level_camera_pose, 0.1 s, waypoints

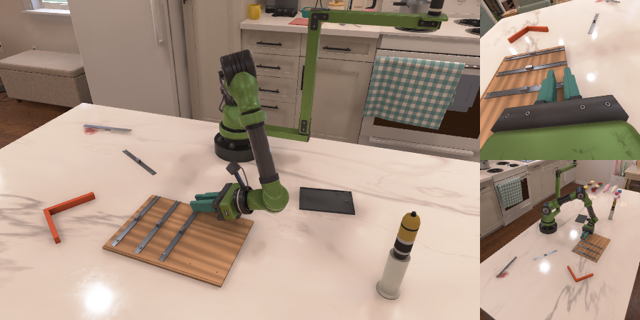R -115 593 714, -88 33 34, 36 0 93, 18. Camera 632, 0 54 84, 100 1 0
R471648429412533534536500593018

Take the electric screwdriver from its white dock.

R471648429412533534536501593023
